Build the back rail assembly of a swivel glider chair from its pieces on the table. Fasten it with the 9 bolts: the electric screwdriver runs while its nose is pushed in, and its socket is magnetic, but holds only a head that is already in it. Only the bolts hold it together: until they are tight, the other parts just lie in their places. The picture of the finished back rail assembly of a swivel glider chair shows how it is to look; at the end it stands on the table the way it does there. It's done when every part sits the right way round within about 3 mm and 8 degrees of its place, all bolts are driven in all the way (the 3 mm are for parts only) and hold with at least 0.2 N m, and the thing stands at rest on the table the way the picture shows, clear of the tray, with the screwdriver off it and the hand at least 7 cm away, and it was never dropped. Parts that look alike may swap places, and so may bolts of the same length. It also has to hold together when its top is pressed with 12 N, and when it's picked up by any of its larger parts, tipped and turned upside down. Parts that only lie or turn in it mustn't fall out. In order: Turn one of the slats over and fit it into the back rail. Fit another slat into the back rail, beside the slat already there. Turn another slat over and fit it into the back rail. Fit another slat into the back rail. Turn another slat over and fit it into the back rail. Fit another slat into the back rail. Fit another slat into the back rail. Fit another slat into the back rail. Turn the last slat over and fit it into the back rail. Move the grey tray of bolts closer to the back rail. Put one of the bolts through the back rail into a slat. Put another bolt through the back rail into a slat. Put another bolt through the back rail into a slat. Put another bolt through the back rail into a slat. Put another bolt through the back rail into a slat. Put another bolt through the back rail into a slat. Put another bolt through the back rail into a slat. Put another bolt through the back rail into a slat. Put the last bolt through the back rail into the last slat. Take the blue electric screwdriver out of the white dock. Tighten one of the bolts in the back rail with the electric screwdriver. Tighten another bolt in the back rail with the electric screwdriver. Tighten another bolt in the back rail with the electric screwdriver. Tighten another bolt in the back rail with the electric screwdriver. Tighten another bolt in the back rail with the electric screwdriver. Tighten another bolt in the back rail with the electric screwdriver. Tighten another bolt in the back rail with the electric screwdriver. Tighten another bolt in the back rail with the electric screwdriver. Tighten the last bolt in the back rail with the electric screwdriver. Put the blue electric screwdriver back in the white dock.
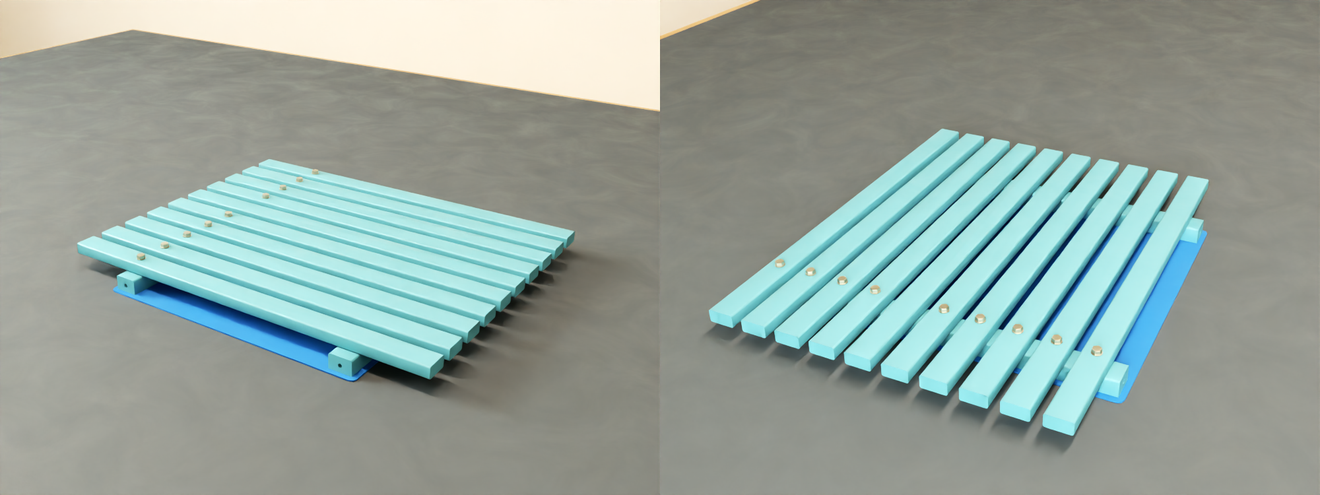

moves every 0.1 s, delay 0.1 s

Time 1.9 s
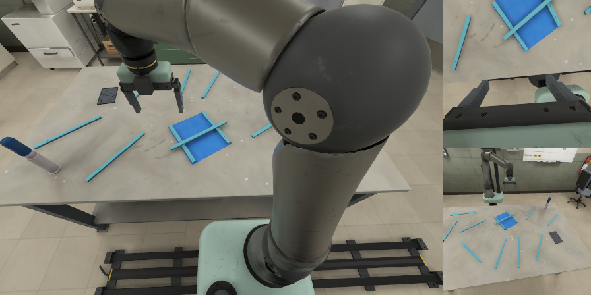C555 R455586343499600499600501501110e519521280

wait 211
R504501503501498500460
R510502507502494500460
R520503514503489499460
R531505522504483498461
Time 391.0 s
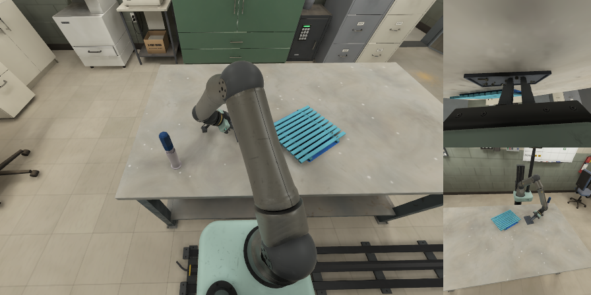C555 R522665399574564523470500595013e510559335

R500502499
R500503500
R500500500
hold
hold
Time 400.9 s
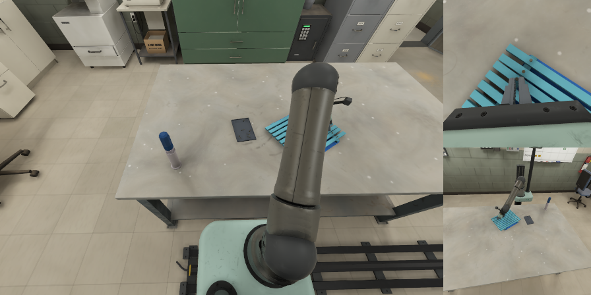C555 R631661391550585484469500405006e554562340

R500501501
R500501501
hold
hold
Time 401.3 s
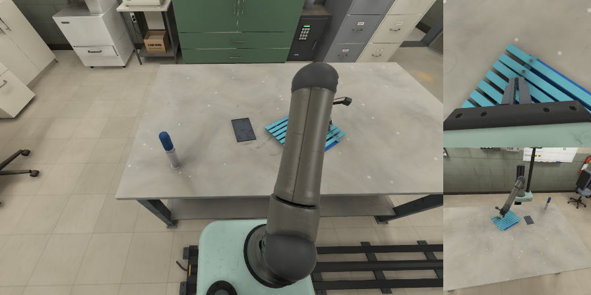C555 R631661391550585484469501405006e554562340

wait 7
R500500500500500501500
R500501500499500501500e506500499
hold
hold
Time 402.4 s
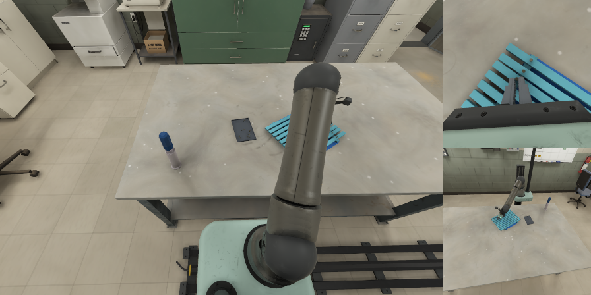C555 R631662391549585484469500405006e555562340

hold
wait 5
R500500501
R500500501499500500500
hold
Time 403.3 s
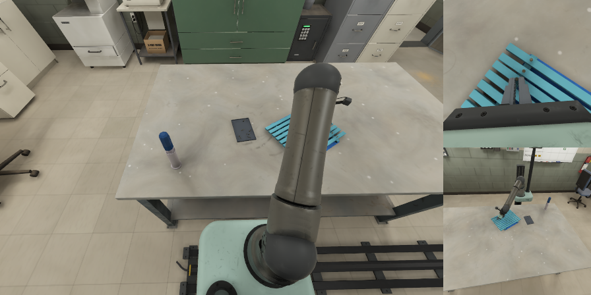C555 R631662391549585483469499405006e555563340

hold
hold
hold
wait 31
R501500500500500500516
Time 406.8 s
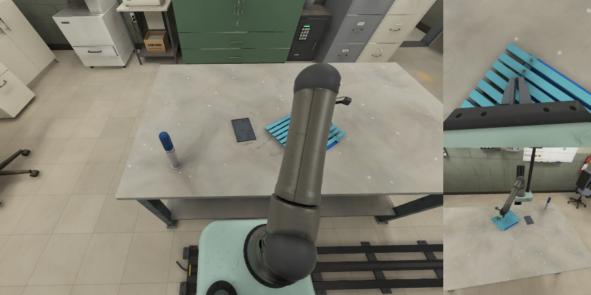C555 R631662391549585483469499405006e556563340

hold
R500500500
hold
hold
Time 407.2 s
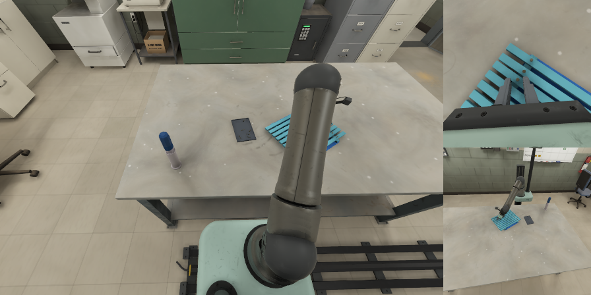C555 R631662391549585483469499405022e556563340

R499498500
R498494500500500500496
R495489501499497500500
R490485502497493501500
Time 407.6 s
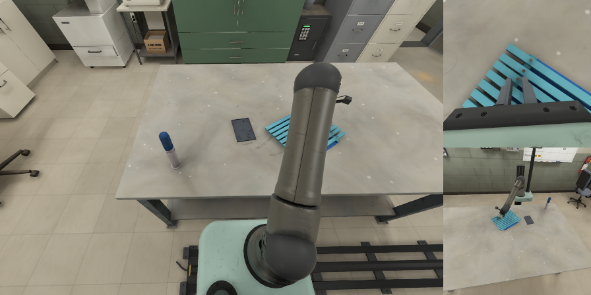C555 R631660391549585483470498405018e555562339

R483484502494487502500
R478487501491479502500
R474489501489474502500
R472491501488472503500
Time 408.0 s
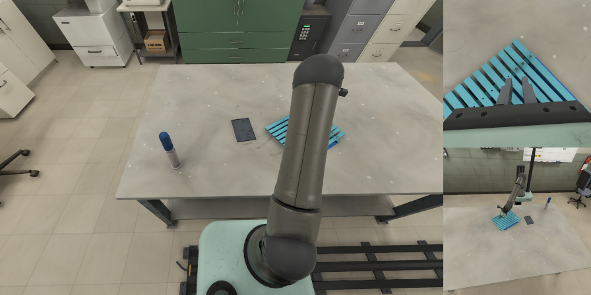C555 R622654392551585487495488401018e551556336

R471492501488471502500
R470493501488471501500
R469495502487471501500
R470496502486471500500
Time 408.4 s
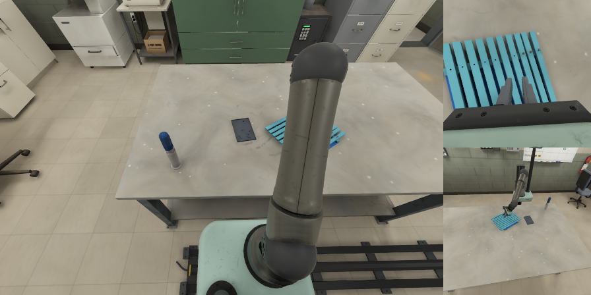C555 R609650392553585494538470412018e546548330

R470497501486472499500
R469497501487472499500
R471498501487472498500
R471499501486472497500
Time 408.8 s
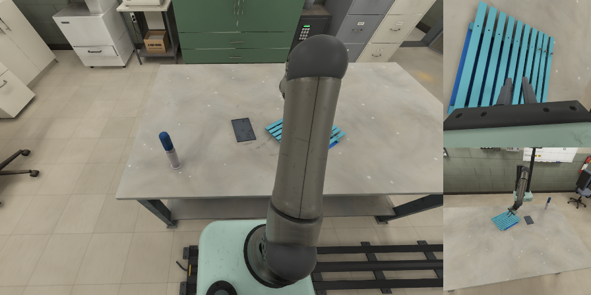C555 R595649393555583501569454444018e541543326

R470500501486472497500
R470500501486472496500e494493493
R470500501486472495500
R469501501485472495500
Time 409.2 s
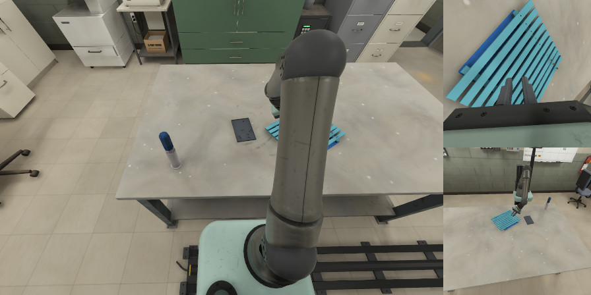C555 R582649393558581508581443489018e537540322

R469501501485473494500
R470501501485473494500
R471502501485473493500
R471503501485474492500
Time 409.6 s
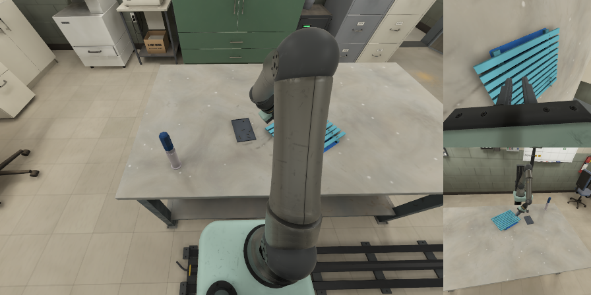C555 R569649393561578515570439536018e533538321

R470504501485474492500
R470504501485474491500
R471504501485474491500
R471506502484474490500
